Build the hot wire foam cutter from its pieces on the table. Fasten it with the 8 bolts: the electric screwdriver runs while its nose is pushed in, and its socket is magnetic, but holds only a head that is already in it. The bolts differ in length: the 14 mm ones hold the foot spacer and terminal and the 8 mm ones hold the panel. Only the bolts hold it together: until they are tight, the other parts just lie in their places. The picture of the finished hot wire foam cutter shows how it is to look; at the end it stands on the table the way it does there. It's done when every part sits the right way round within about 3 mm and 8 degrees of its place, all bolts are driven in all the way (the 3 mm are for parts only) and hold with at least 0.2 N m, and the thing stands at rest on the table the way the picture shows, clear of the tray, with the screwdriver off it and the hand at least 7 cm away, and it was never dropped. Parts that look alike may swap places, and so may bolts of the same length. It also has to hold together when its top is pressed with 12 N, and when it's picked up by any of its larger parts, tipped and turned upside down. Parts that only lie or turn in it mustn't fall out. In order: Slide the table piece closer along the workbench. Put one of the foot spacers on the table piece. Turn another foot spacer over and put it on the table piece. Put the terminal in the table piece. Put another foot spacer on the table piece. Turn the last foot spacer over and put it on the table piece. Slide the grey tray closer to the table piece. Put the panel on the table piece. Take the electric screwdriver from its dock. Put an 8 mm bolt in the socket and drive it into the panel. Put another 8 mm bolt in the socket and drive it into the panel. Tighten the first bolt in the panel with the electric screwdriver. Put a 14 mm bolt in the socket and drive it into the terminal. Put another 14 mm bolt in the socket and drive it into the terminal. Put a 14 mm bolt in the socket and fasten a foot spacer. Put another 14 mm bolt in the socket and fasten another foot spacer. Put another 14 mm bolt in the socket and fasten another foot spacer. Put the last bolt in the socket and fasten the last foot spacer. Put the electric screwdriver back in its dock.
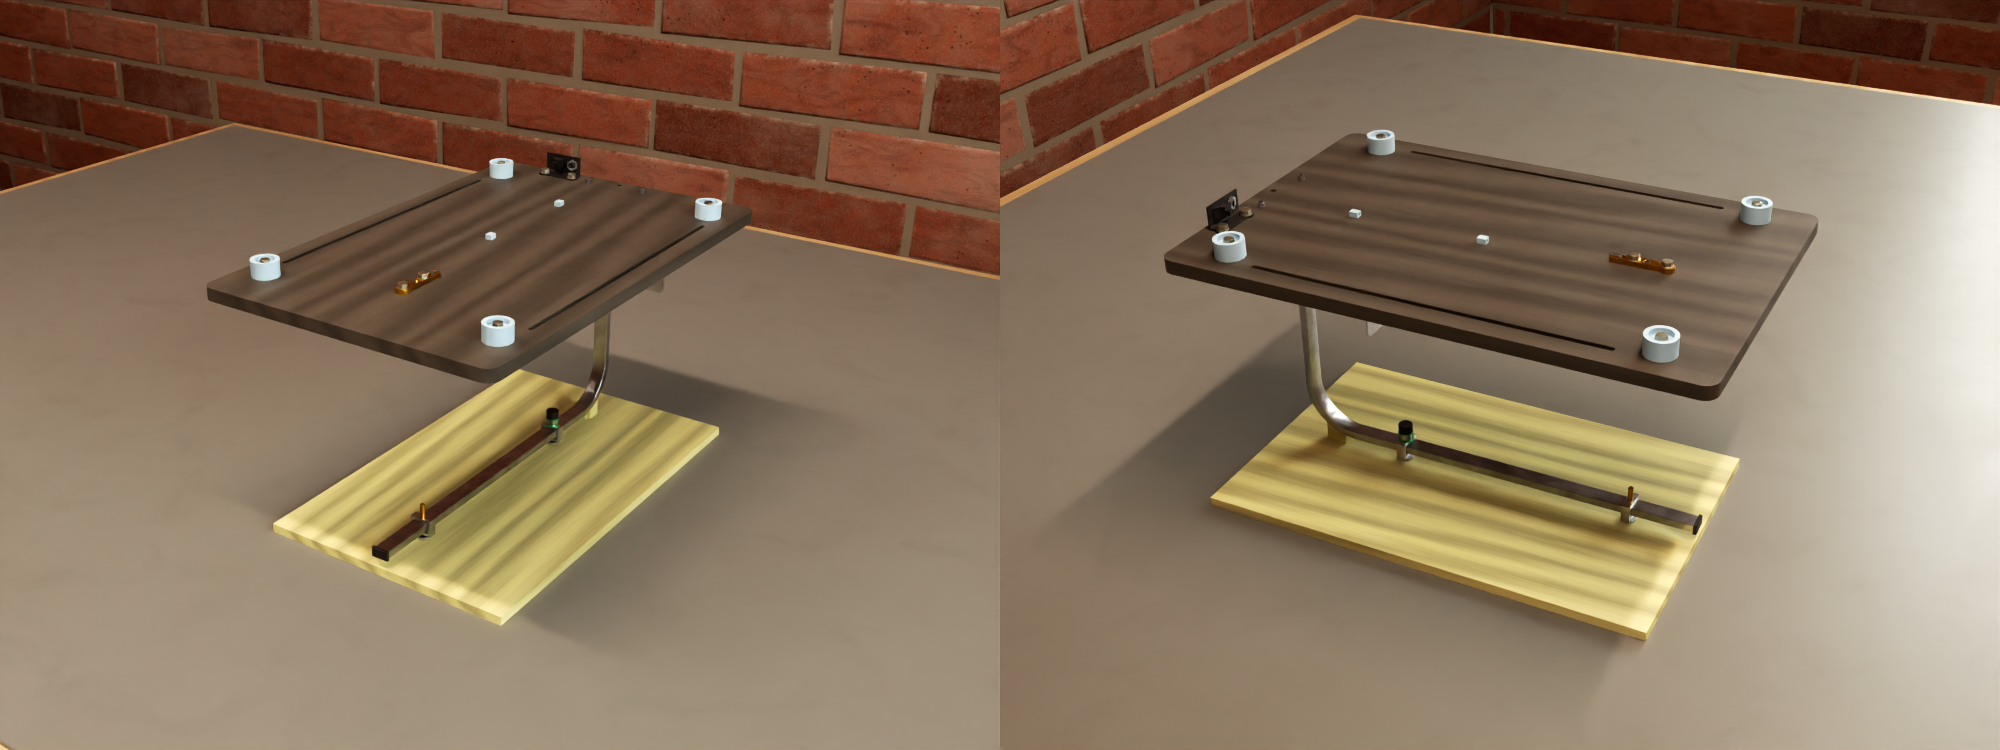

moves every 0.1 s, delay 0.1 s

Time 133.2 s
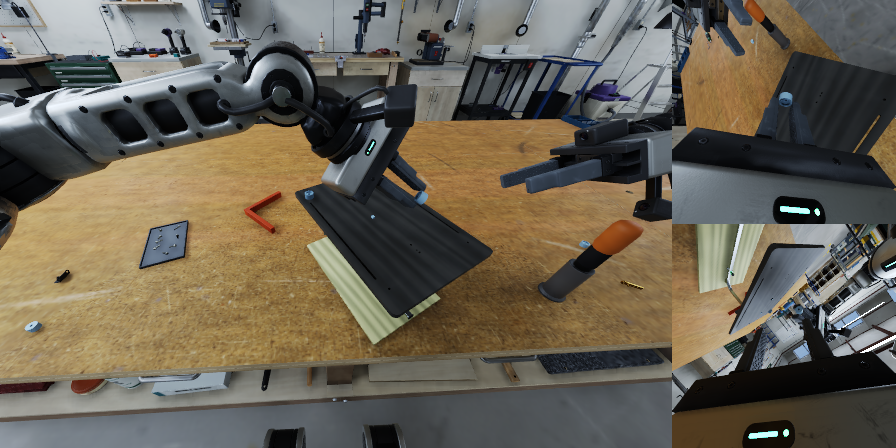C542 R567543319407538497484453413051e628528250 L530547317573567510446567450016e418524299 E498542

R555503501481510483500 L523509496531529519500
R556503501482511483500 L523509496529531519500
R555503500483512483500 L523508496527532519500
R555503499484513483500 L523509495526534520500
R555503499484514483500 L523509495524535520500
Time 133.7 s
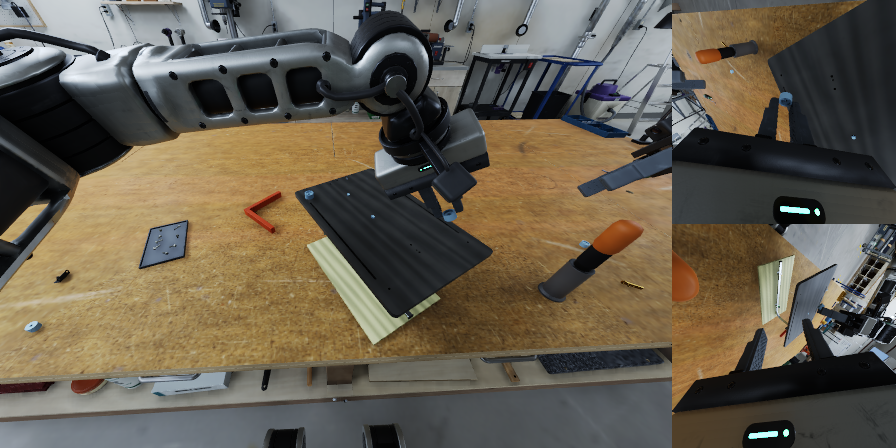C542 R597545319422563498451438439051e627526251 L542552314554583515417549526016e439515302 E498542

R553507500485515483500 L523508496522535520500
R551513500486516483500e496490510 L522507497520535520500
R546524500487517483500 L518506497515530517500
R540534500488517483500 L512504497510522512500
R536542500489518483500 L506502499506512507500
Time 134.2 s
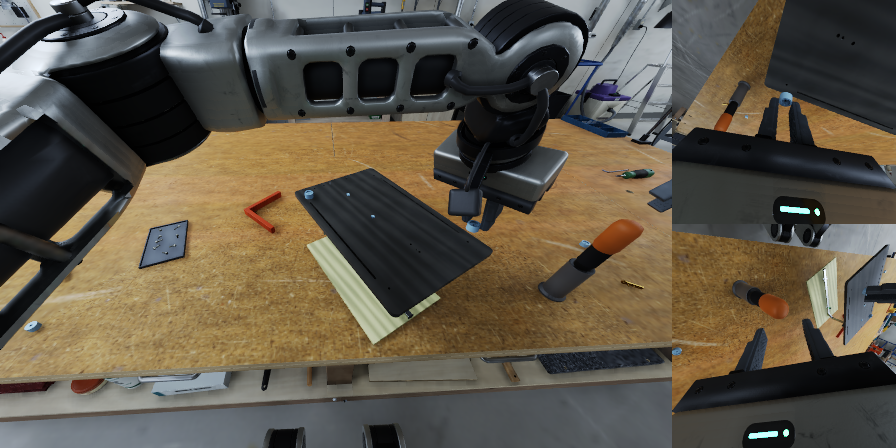C542 R624553318444583498420445476051e626523255 L553555312534592519441505581016e461510299 E498542

R534545501491519483500
R534545500492519483500
R534544501493519483500
R536544500494521484500
R536544500496521484500
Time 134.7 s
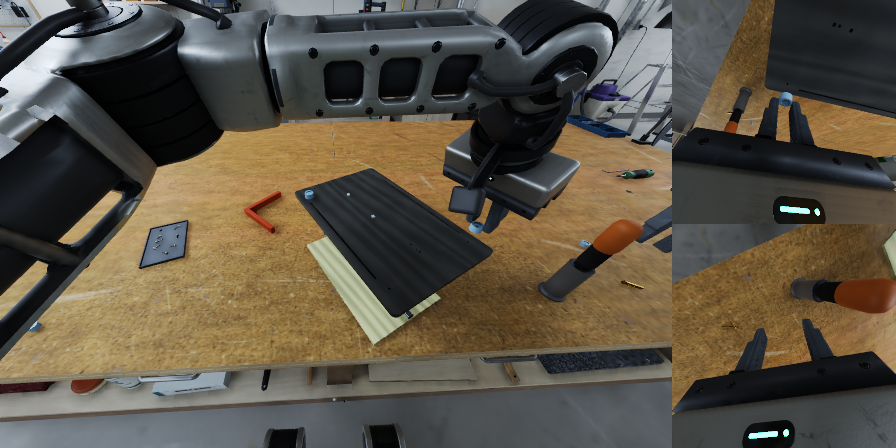C542 R642577319471596499405471515051e626526254 L554556312531593520447500585016e465509297 E498542

R535544500497521484500
R533542500498520484500
R527534500499517487500
R520523500500512490500
R511512500500507494500
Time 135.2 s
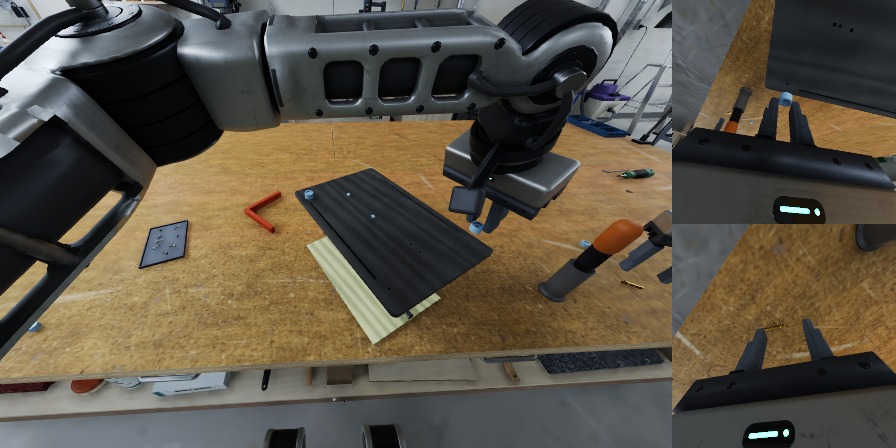C542 R659597318496600500413497548051e626530256 L554556312532593520447500585016e465509297 E498542

R504505500
hold
hold
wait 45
L500501500
L501504500
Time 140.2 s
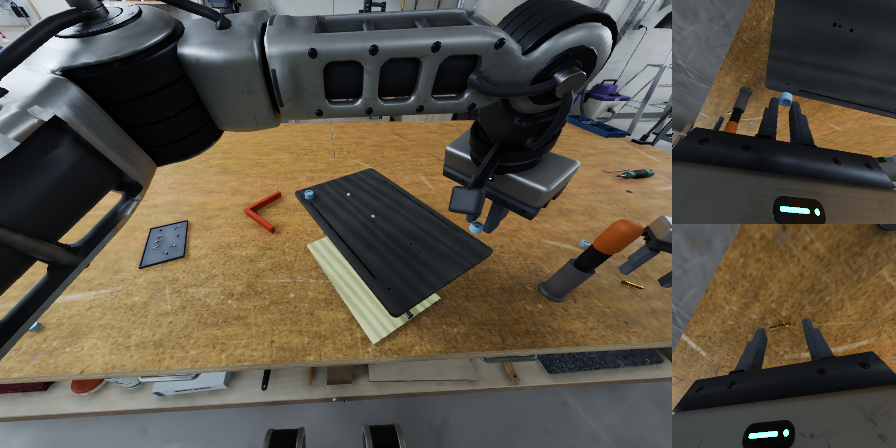C542 R661600318500600500414500552051e626531257 L554556312532593520447500585016e465509297 E498542

L501508501
L501512501
L501514501
L501512500
L500509500
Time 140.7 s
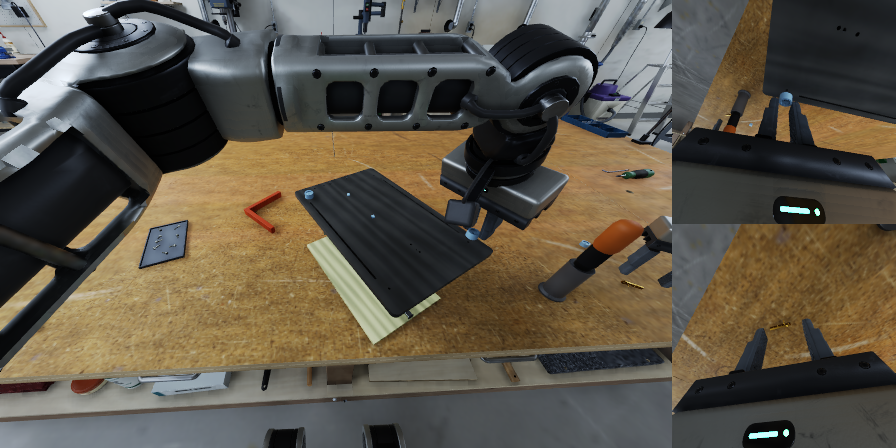C542 R661600318500600500414500552051e626531257 L555560313532593520447500585016e465511298 E498542

L500505500
L500503501
hold
L500502500
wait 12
R503503500500499500500
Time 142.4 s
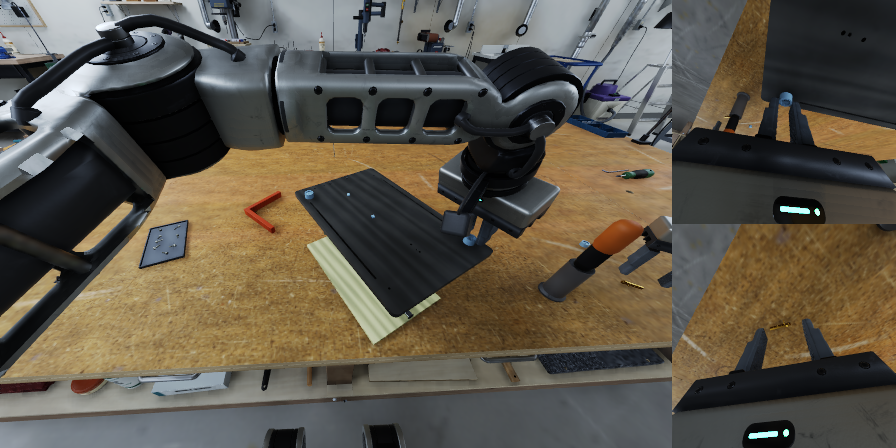C542 R661600318500600500414500552051e626531257 L555563313532593520447500585016e465513298 E498542

R506506500500498500500
R507511500500497500500
R507515500
R505516500500499500500
R502514500
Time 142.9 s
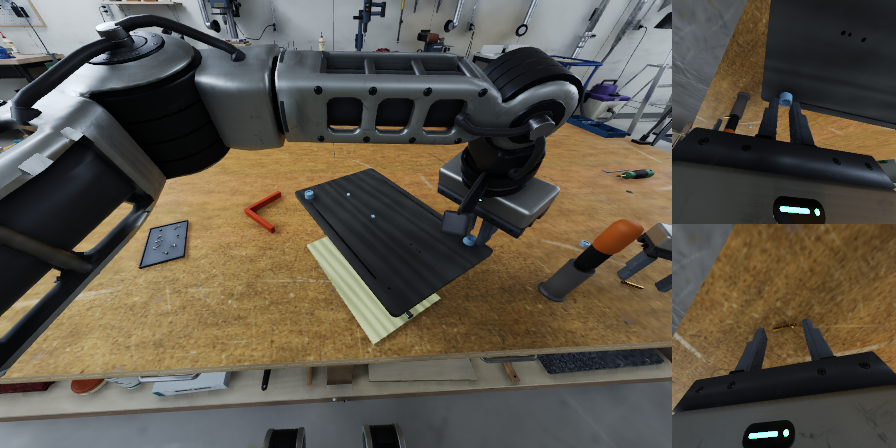C542 R664605318500600500413500549051e625532260 L555563313532593520447500585016e465513298 E498542

R500510500
R500506501
R500503500
hold
hold
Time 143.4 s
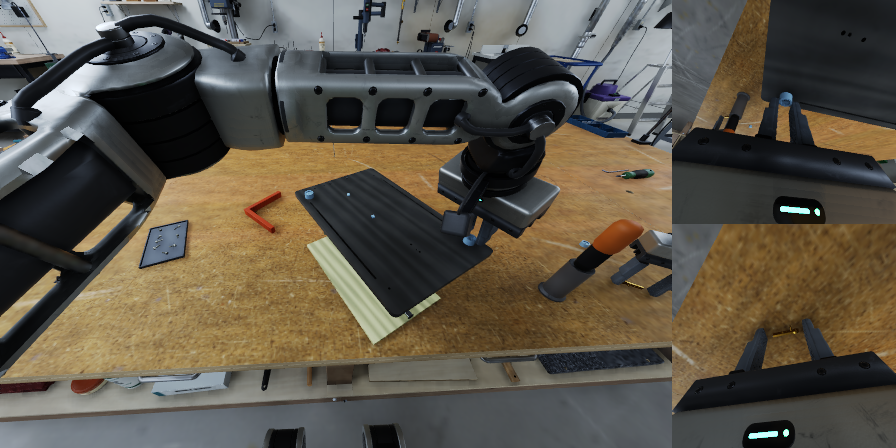C542 R664609318500600500413500549051e624534262 L555563313532593520447500585016e465513298 E498542

R501500500500500500460
R500500500500500500460
R500500500500500500460
hold
R500500500500500500460
R500501501500500500490
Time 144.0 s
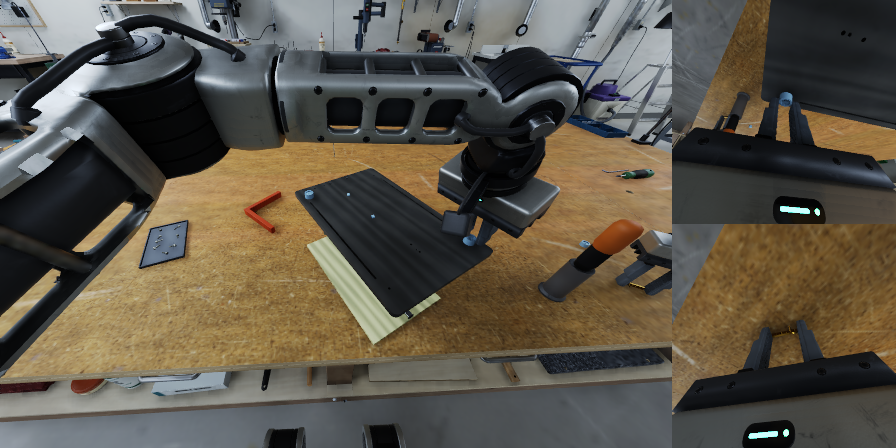C542 R664608318500600500413500549036e624534261 L555563313532593520447500585016e465513298 E498542

R500501501500500500490
R500501500500500500490
R500501500
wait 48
L500502500500500500515
L500502500500500500512
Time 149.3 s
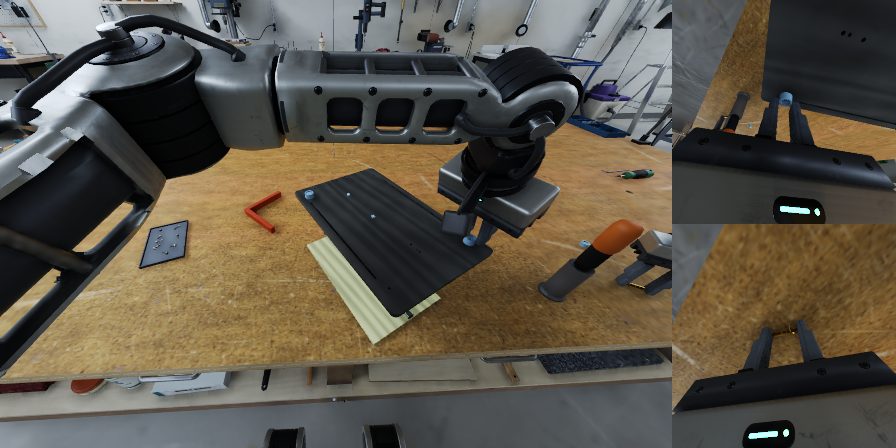C542 R664608318500600500413500549036e624534261 L555563313532593520447500585016e465513298 E498542

hold
hold
R500499500 L500498500
R500495500 L500494500
R499488500500499500500 L500488501499500500500
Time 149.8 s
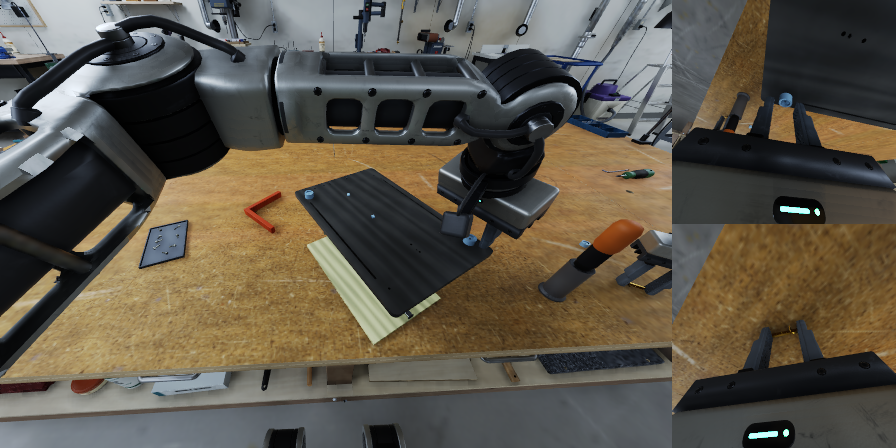C542 R664608318500600500413500549036e624534261 L555563312532593520447500585028e465513298 E498542

R498481500500499501500 L499483501499499499500
R493474501499496502500 L494480502495496497500
R485468500498492504500 L485480504488489494500
R477463500497489506500 L476481507481482491500
R471460501497487508500 L468482508474477489500
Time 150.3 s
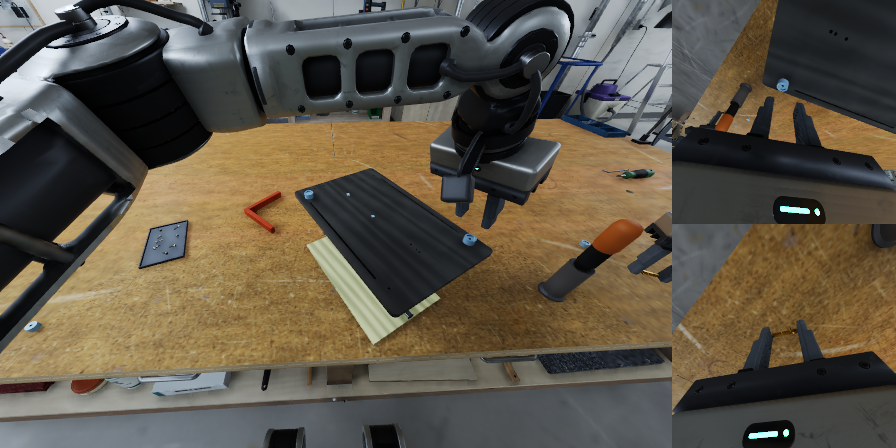C542 R660595318496600498409497541036e625531258 L551553314536592513438514577028e461511299 E498542

R468459500497485509500 L464482510469474489500
R467458500497484510500 L462482511467473490500
R467458500498484510500 L462482510465474493489
R466458500498484510500 L462482510464475496500
R467459499499485510500 L463481510463477498500
